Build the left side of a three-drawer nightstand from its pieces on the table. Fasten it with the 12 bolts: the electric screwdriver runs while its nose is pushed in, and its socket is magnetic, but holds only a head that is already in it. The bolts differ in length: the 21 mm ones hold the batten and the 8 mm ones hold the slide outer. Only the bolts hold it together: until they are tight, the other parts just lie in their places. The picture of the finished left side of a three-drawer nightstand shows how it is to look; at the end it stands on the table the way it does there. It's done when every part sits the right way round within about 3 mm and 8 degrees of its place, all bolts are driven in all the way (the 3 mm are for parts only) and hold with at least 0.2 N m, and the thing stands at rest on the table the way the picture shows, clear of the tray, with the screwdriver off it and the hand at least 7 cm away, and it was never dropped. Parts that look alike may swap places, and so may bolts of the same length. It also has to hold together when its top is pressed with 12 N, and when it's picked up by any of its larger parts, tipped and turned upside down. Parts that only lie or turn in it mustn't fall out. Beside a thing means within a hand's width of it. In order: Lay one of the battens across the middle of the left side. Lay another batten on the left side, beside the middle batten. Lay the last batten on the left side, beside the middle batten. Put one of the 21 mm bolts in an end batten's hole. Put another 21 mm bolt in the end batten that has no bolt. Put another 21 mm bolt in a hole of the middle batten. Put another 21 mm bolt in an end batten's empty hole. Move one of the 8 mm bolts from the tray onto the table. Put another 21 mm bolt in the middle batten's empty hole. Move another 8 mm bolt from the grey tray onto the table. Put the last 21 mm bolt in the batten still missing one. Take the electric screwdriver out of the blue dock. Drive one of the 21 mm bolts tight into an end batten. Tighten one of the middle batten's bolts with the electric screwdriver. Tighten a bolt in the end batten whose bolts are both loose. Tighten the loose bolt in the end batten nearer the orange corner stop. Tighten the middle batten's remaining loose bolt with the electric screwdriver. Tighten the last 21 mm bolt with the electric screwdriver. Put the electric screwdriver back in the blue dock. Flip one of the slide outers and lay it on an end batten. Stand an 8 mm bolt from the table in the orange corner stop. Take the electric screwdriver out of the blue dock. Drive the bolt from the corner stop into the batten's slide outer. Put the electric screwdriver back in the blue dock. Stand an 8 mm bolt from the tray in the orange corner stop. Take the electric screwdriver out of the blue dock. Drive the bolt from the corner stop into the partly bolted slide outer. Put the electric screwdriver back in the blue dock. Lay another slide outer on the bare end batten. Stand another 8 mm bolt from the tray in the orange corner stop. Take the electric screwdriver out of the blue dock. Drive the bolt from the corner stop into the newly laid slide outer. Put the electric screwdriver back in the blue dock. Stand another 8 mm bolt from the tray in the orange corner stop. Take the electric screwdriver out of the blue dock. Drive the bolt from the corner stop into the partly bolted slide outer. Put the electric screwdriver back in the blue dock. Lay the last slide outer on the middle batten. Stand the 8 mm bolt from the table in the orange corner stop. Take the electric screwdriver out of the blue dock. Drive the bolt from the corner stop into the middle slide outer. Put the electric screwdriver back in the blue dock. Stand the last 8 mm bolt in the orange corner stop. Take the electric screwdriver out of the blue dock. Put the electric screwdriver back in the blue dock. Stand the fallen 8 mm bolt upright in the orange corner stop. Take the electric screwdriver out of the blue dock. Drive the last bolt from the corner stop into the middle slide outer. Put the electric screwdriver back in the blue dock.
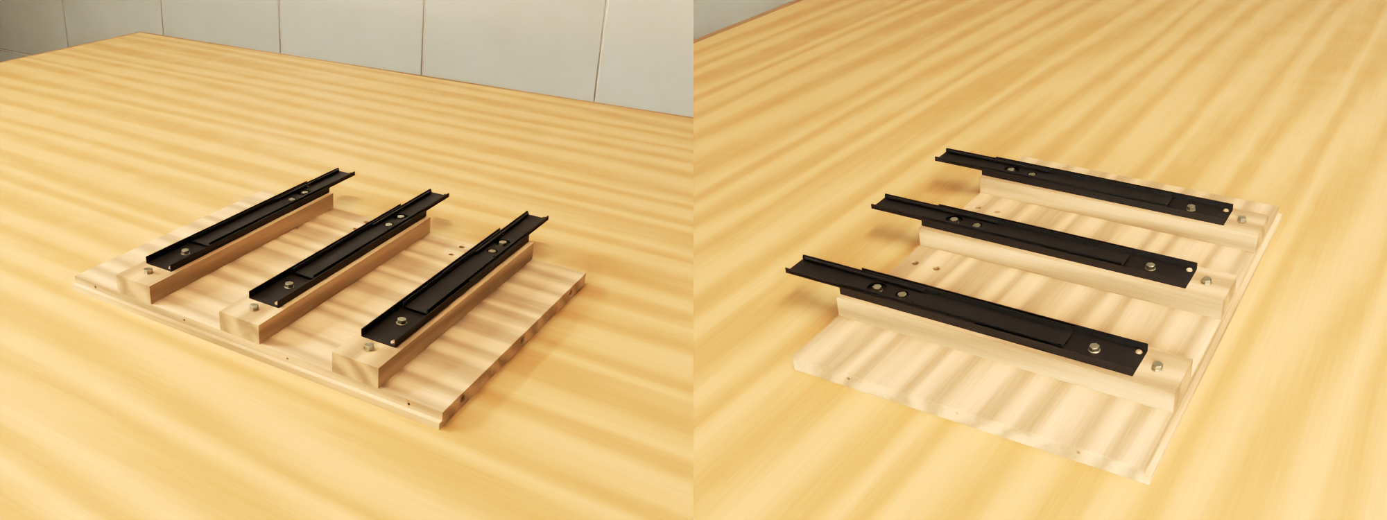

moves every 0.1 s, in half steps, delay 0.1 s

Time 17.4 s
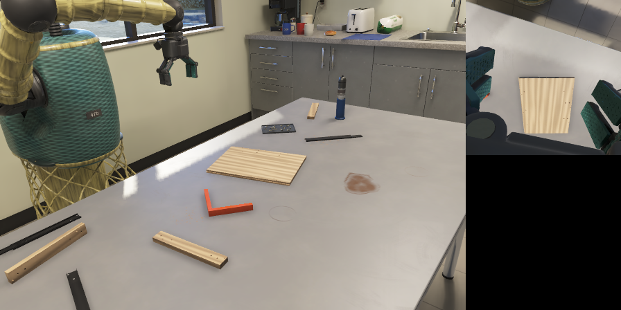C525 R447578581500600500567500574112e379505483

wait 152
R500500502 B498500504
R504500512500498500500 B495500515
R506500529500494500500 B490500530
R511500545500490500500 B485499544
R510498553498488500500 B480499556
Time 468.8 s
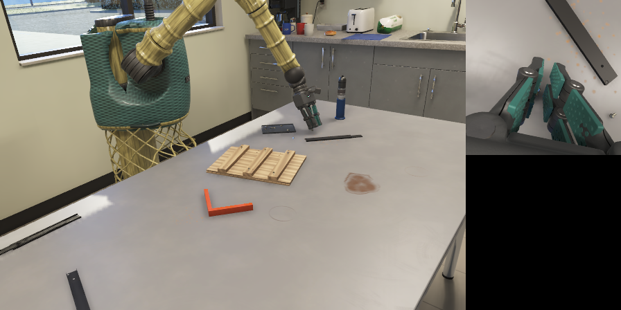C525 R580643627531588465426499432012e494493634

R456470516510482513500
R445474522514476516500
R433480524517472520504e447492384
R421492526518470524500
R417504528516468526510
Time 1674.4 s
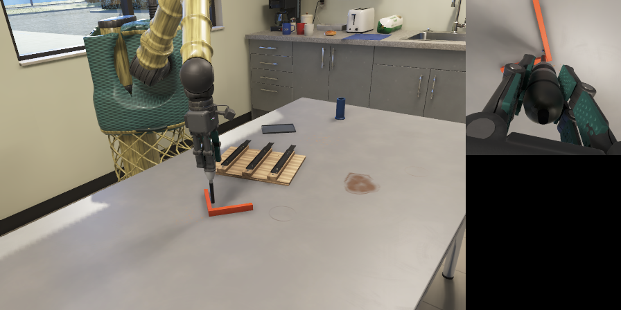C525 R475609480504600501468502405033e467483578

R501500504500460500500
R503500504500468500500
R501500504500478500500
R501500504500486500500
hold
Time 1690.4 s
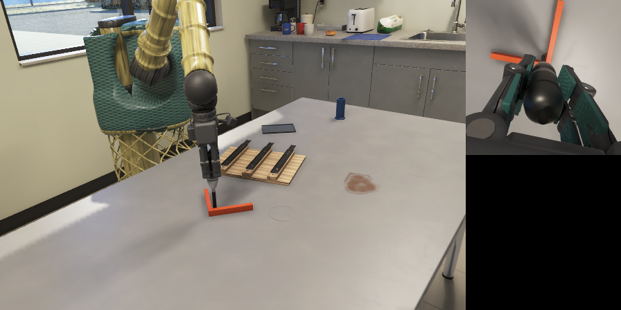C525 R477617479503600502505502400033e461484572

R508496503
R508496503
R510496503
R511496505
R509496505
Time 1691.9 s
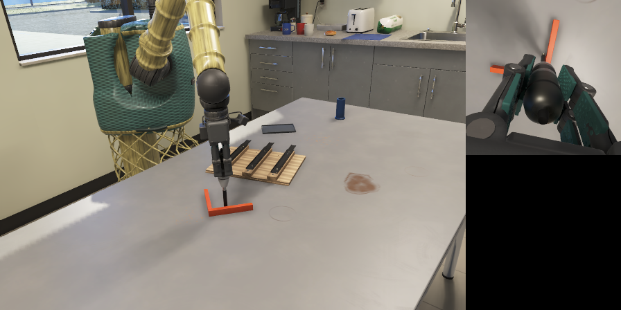C525 R485617481503600502505502400033e465486573

R508496503
R507496503
hold
R502496502
hold
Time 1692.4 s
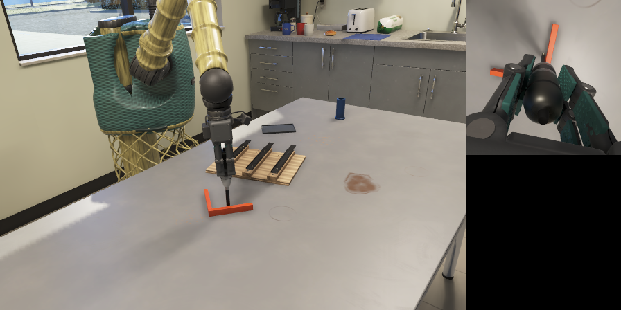C525 R486617481503600502505502400033e466486574

hold
hold
hold
hold
hold
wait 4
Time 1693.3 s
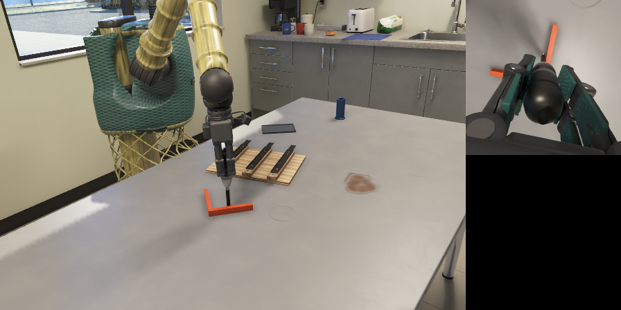C525 R486617481503600502505502400033e466486574

hold
hold
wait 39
R500496502
R503496504
R507496505
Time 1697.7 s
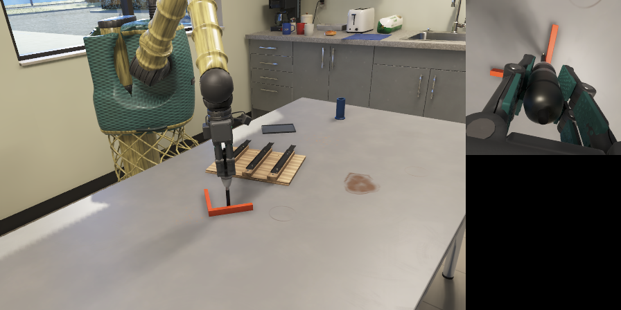C525 R487617481503600502505502400033e466486574

R509498505
R507498505
R507498507
R507498507
R507498505
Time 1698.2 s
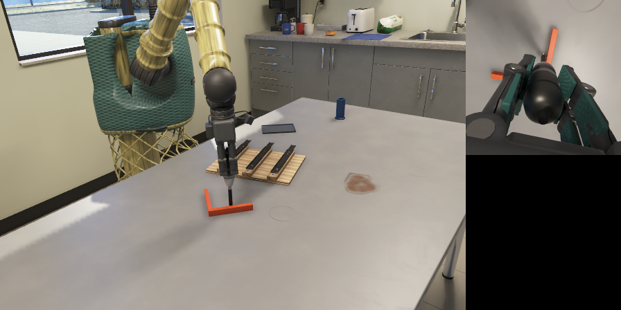C525 R489617482503600502505502400033e468486575

R507498505
R507498507
R507498509
R507498507
R509498505
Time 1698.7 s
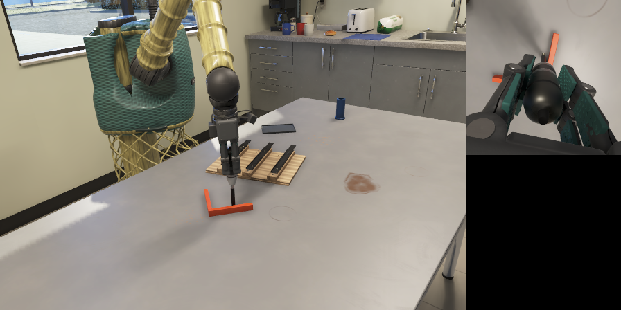C525 R491617483503600502505502400033e469486576

R509498505
R509498507
R509498509
R507498507
R505500507
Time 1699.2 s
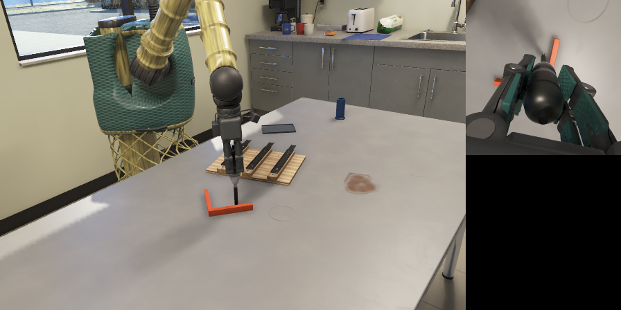C525 R493617485503600502505502400033e470486577

R505500507
R500498500
hold
hold
hold
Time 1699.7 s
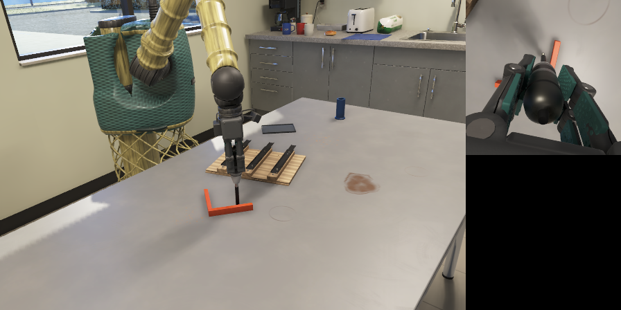C525 R493617485503600502505502400033e470486577

hold
hold
hold
hold
hold
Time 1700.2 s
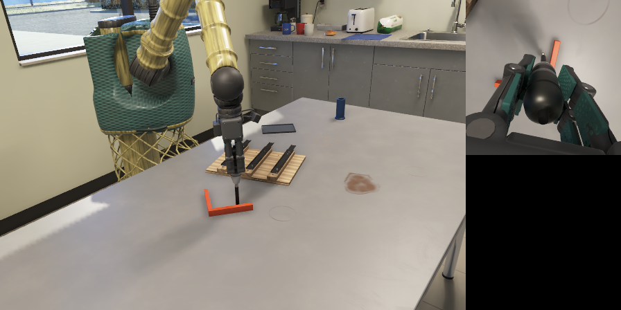C525 R493617485503600502505502400033e470486577

hold
hold
hold
R501496504
R505492507
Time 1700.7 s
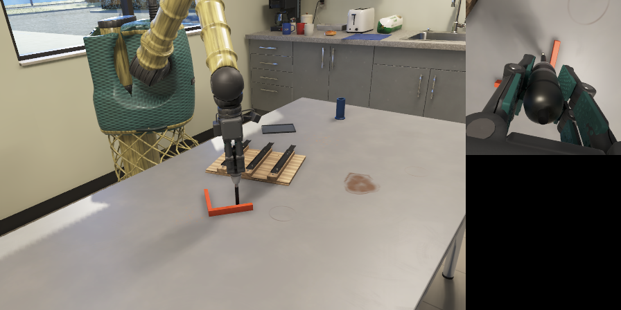C525 R493617485503600502505502400033e470486577

R507490509
R507488509
R505486507
R503482504
R498476500
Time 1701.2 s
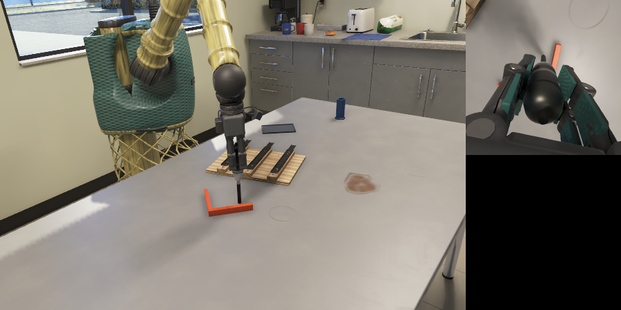C525 R495615486503600502505502400033e471485579

R495474497
R495478497
R496486499
R498492500
hold
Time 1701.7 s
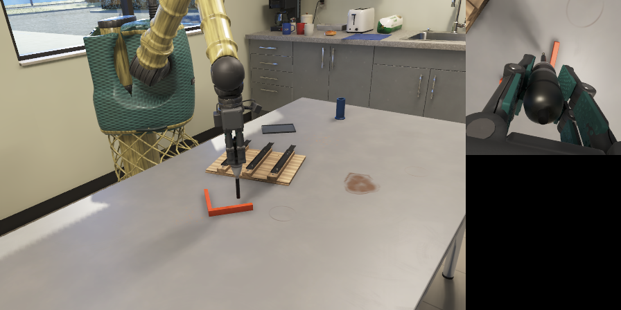C525 R494610485503600502505502400033e469483580

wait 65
R498498502
R498500502
R496504503
R494506503
R494506501
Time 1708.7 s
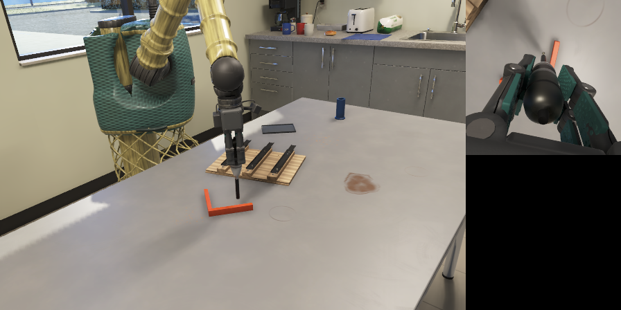C525 R493611486503600502505502400033e469484580

R496504501
R496506501498500498500
R494506501
R496506501
R500504500
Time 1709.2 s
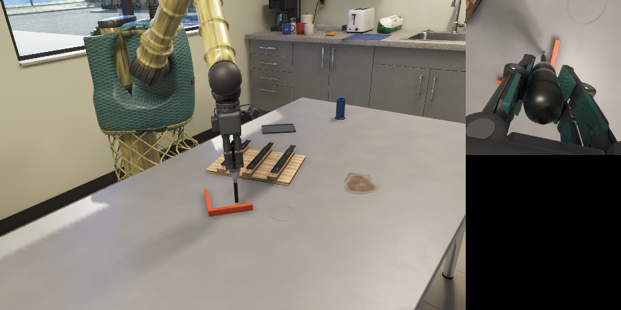C525 R492614485504600501505501400033e469484578

R500504500
R500502500
R500502502
hold
R500500502502500502500
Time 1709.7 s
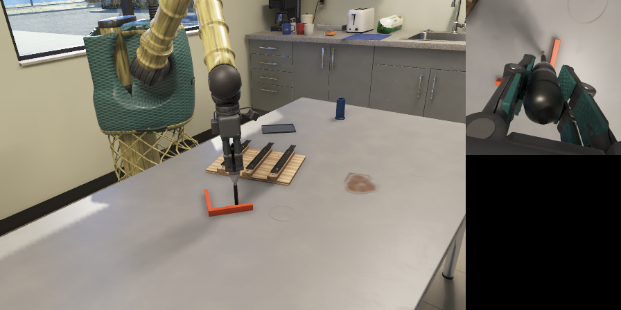C525 R492616485504600501505501400033e469485578

R500500502
R500500502500500500500
R500498502
R500496502
hold
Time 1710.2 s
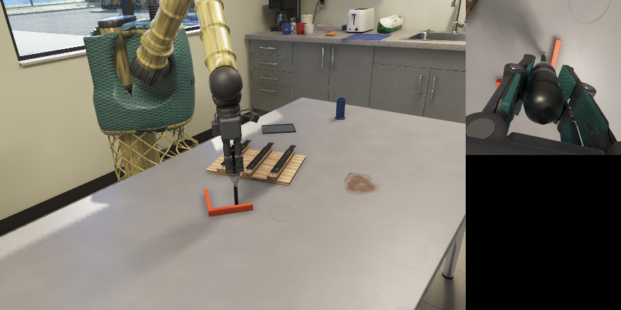C525 R492617485503600502505502400033e470486577

hold
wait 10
R500496502
R503496504
R505498505
R507498505
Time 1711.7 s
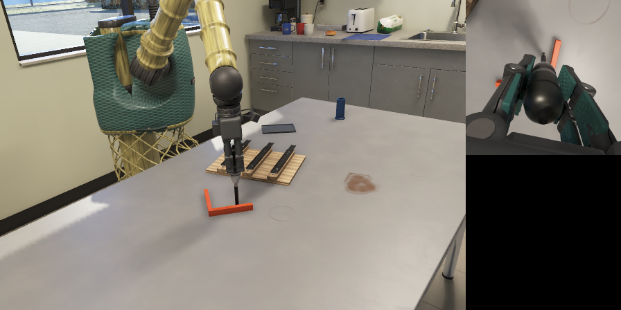C525 R493617485503600502505502400033e470486577

R507496505
R507498505
R505498505
R505498507
R505498507
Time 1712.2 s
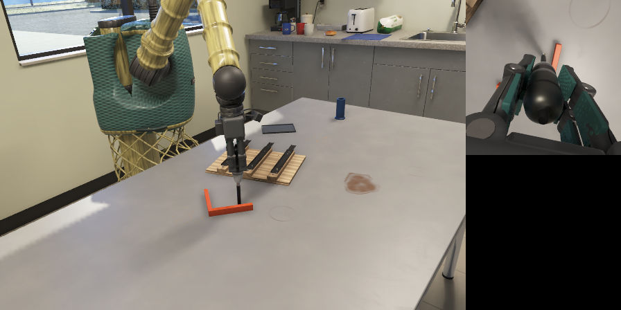C525 R495617486503600502505502400033e471486579

R505498509
R505498507
R500496502500500500500
R498498498
hold
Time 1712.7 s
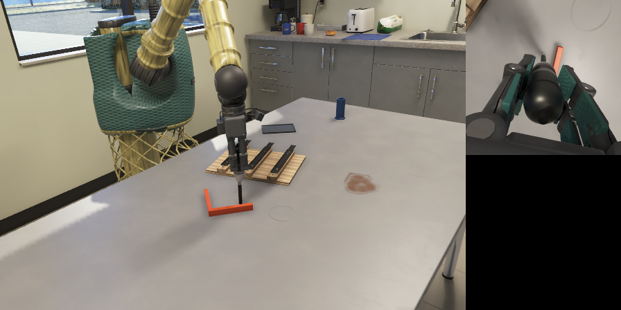C525 R495617487503600502505502400033e472486579

hold
hold
hold
hold
hold
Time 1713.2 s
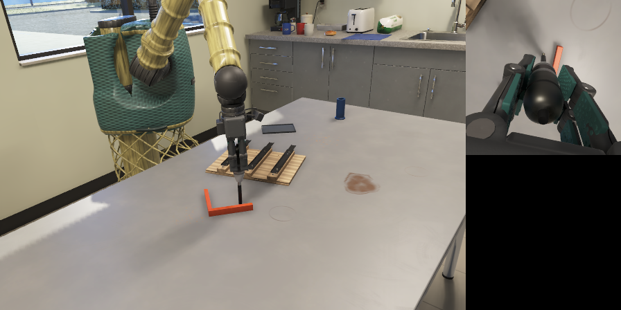C525 R495617487503600502505502400033e472486579

hold
hold
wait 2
R498494500
R498490498
R495484497
